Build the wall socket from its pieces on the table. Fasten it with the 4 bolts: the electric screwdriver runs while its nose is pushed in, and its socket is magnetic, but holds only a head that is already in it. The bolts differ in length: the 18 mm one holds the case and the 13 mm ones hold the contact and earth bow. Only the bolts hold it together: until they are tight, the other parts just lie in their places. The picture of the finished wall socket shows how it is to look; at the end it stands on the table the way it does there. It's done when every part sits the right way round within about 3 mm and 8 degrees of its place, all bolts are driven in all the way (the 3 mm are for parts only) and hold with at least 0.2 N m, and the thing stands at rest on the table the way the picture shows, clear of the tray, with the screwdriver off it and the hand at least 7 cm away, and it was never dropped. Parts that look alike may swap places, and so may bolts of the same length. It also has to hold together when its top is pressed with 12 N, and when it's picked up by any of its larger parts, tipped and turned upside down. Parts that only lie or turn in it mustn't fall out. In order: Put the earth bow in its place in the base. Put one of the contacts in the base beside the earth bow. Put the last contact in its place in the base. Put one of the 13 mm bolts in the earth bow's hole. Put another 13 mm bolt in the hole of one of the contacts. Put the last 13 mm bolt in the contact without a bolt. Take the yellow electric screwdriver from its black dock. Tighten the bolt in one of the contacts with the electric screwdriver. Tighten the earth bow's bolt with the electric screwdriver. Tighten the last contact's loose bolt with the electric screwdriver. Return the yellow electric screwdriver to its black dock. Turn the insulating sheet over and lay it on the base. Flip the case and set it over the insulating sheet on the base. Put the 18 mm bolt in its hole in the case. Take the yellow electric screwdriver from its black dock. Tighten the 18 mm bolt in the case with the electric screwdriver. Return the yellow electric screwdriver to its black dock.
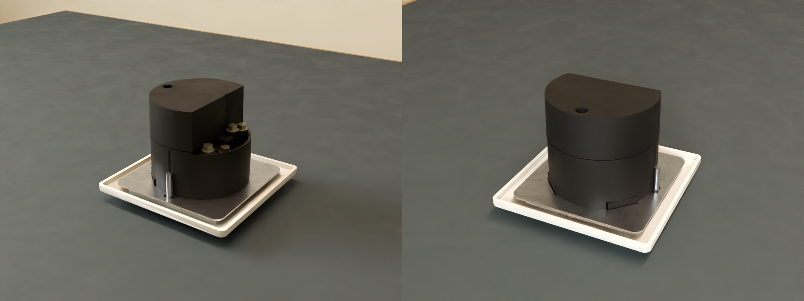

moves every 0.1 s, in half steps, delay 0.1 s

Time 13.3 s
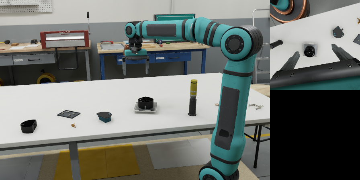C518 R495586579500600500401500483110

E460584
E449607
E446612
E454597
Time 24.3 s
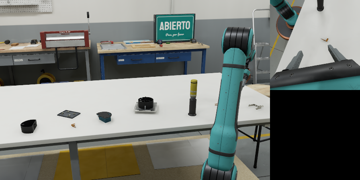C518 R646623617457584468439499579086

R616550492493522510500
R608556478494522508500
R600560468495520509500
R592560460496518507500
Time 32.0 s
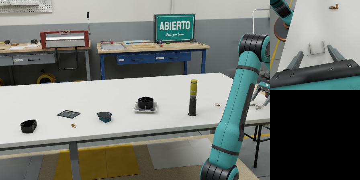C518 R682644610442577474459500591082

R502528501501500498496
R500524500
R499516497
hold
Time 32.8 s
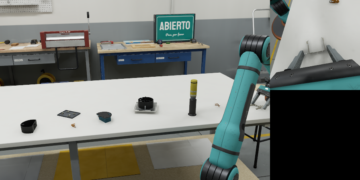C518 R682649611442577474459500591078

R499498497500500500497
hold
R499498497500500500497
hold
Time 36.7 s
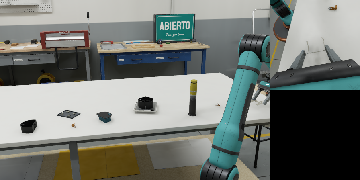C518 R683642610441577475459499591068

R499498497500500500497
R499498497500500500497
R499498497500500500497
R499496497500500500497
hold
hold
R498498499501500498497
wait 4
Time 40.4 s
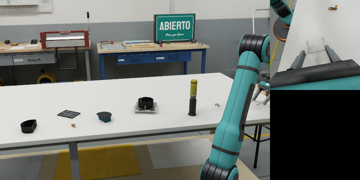C518 R682642610441577475459499591068

R499496497
R496492498501500498497
R490480498501500498497
R478458499502502496497
R462428501503504493500
R445406502505504489500
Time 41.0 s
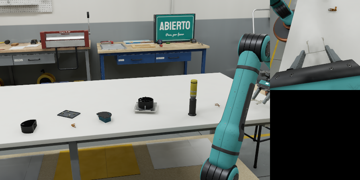C518 R681640611442578475460499591068

R426396505506506485500
R413400506507506483500
R399412508508508482500
R390428505508510481500
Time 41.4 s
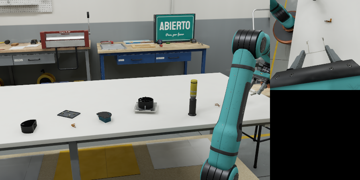C518 R670624612448583479462499593068

R381446502508510480500
R376464500509510478500
R374476501509510476500
R372484502509512475500
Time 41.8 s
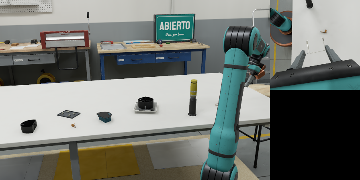C518 R651614613457589485467500594068

R369488501508512475500
R364488499510512476500
R358488500510510474497
R356488502509510474497
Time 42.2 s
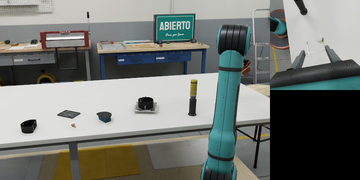C518 R629612613470595492473500596068

R357490502507510475497
R360492501506510475497
R364496504506510475497
R366498506505510475497
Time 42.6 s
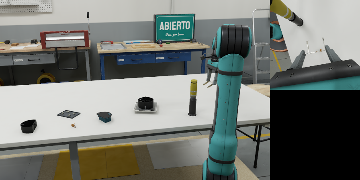C518 R603610614487599498480500598068

R364496508505512475497
R362492507505512474497
R365492508504510474497
R366496507504510474497
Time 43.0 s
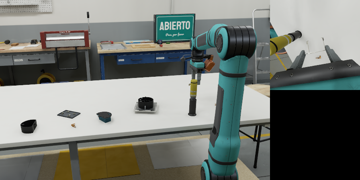C518 R580610615503600501486499599068

R364500504503510476497
R361500502503510476497
R363496504502510476497
R365494504502510474497
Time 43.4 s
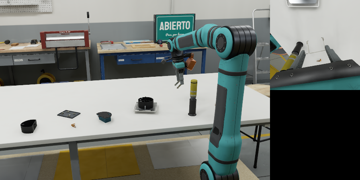C518 R560610616516599502491499600068

R367492504502510474497
R366492500500512474497
R364492498499512474497
R362496498499512474497
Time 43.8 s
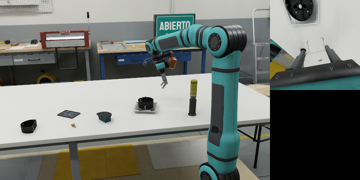C518 R534609617534594502498499600068

R362504503498510474497
R366518505498510474500
R374534505497510476500
R386548502499510476500
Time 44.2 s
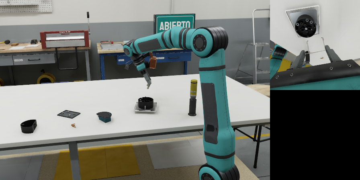C518 R510610617548588499504499600068

R396564497499508478500
R406578496499508480500
R415592496497506484500
R430594498497506488500
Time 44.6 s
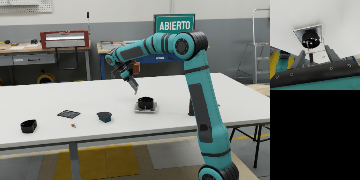C518 R494619617558582496508499600068

R450580499499504492500
R470558499499504494500
R488534499
R498518500
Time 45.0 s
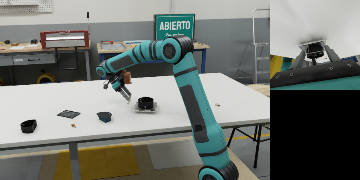C518 R484634617563577494511499599068

hold
hold
hold
hold
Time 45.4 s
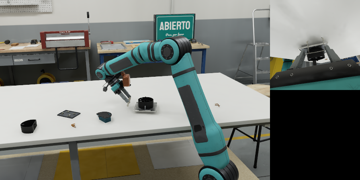C518 R483637618563577493512499599068

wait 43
R504498500
R508502499
R514504498
R520506498
R526508497500500502500
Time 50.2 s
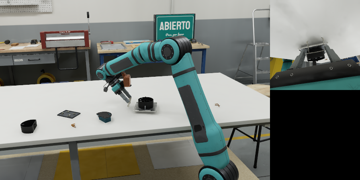C518 R485637618563577493512499599068

R530508496
R532508496
R528506497
R524506497
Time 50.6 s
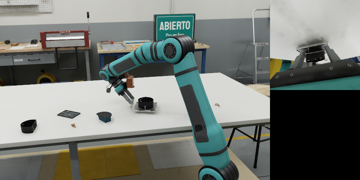C518 R490639617563578493512500599068

R518506498
R512504499
R508502499
R504502498
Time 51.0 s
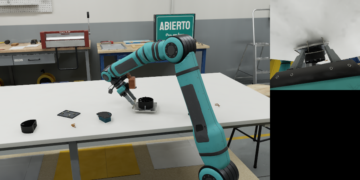C518 R492641617563578493512499599068

R504500498500500500497
R504500498500500500497
R504500498500500500497
R502500498500500500497
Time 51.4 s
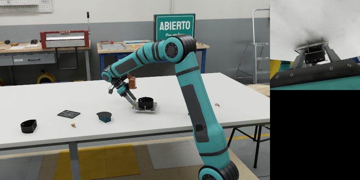C518 R492641617563578494511499599068

R502500498500500502497
R502498498500500502497
hold
R502498498498500500497
R502498498498500500497
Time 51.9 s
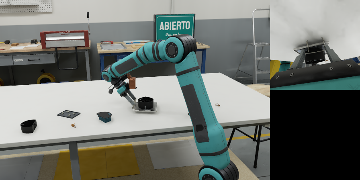C518 R492641617562578494511499599068

R502498498500500500497
R504498498500500500497
hold
hold
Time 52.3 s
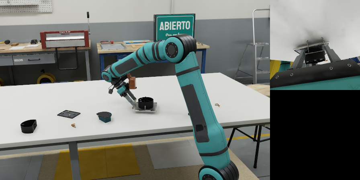C518 R492641617563578494511499599068

R502498500
hold
hold
hold
